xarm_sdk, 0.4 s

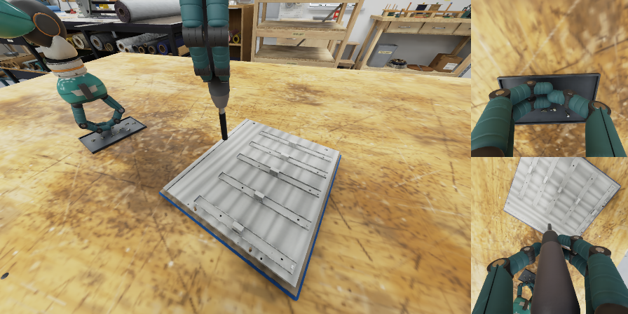R 407 107 216, 9 1 -100, -97 -24 -9, 21, tips 0 -19 143, 12 20 146, -12 19 146. L 464 479 9, 0 -1 -100, 89 -45 0, 0, tips 0 6 129, 12 -4 130, -12 -4 130. Base. Head 15 45. Camera 187 21 276, 68 18 -71, 26 -97 0
right.set_servo_cartesian([406.6, 107.0, 216.1, -174.7, -0.8, -75.9])
right.set_gripper_position(141)
right.move_thumb(0.0, -18.6, 143.4)
right.move_index(11.5, 19.8, 145.6)
right.move_middle(-11.5, 19.1, 145.6)
left.set_servo_cartesian([463.7, 479.4, 8.7, 179.9, 0.4, 63.0])
left.set_gripper_position(0)
left.move_thumb(0.0, 5.5, 128.6)
left.move_index(11.5, -3.8, 129.6)
left.move_middle(-11.5, -4.2, 129.9)
base.move(0.0, 0.0, 0.0)
head.move(15.1, 45.0)

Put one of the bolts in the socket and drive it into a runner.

right.set_servo_cartesian([406.4, 107.0, 217.2, -174.7, -0.8, -75.9])
right.set_gripper_position(42)
right.move_thumb(0.0, 4.2, 132.5)
right.move_index(11.5, -1.0, 137.4)
right.move_middle(-11.5, 1.4, 138.8)
left.set_servo_cartesian([463.7, 480.4, 18.5, 179.9, 0.5, 63.0])
left.move_thumb(0.0, 4.1, 127.6)
left.move_index(11.5, -3.1, 128.9)
left.move_middle(-11.5, -2.2, 128.8)
base.move(0.0, 0.1, 0.0)
head.move(14.9, 45.0)
